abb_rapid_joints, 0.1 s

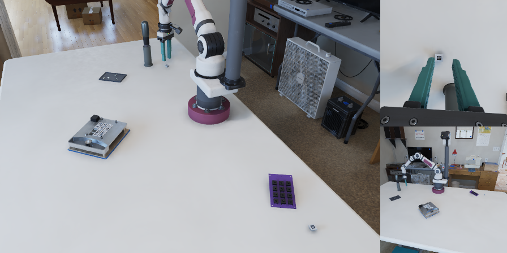R joints 88 48 85 -14 56 -43, 22 -467 59, 1 1 -100, 86 50 1, 30. Camera 478 984 721, -30 -75 -59, -93 38 0
MoveAbsJ [87.6,47.8,84.8,-14.2,55.8,-43.0], vmax, fine, tool0;
g_MoveTo 30.3;

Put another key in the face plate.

MoveAbsJ [87.8,48.5,84.0,-14.4,55.2,-42.8], vmax, fine, tool0;
